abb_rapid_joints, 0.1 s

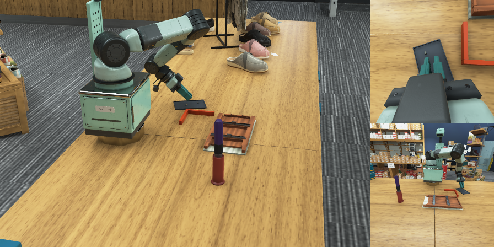R joints -38 79 49 122 56 -90 -23, 206 361 49, 69 14 -71, 20 -98 0, 12. Camera 688 -1697 901, -21 88 -43, 97 23 -1
MoveAbsJ [-38.1,79.0,48.9,121.8,55.6,-89.6,-23.2], vmax, fine, tool0;
g_MoveTo 12.0;

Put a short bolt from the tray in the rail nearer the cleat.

MoveAbsJ [-28.5,75.0,54.5,120.5,61.6,-74.9,-38.3], vmax, fine, tool0;
g_MoveTo 15.0;
